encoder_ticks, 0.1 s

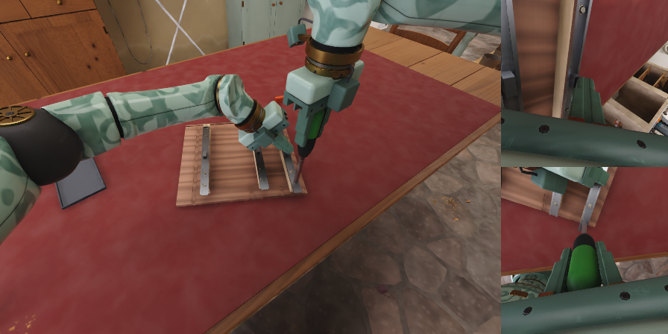R joints 126 39 -95 109 -110 112 4, 494 -153 946, 0 1 -100, 50 -87 0, 30. L joints 102 1 -99 61 -71 53 25, 587 -154 818, -6 -69 -72, -6 -72 70, 0. Torso joints 177. Base. Head -8 50. Camera 219 -10 1203, 64 -9 -77, -13 -99 0
3476,2490,970,3293,793,3318,2093,30,3204,2065,918,2747,1246,2656,2330,0,177,0,0,2048,1961,2618

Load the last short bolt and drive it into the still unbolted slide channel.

3476,2490,969,3290,793,3318,2090,20,3202,2062,916,2743,1244,2657,2330,0,177,0,0,2048,1963,2618
